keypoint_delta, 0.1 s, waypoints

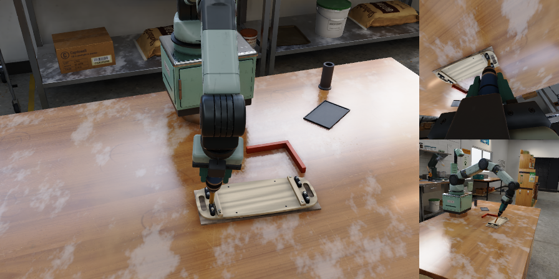R 13 600 689, -4 92 38, -100 -6 2, 36. Camera 1541, 0 59 81, 100 0 0

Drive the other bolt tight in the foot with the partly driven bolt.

R497485515493505484512507484
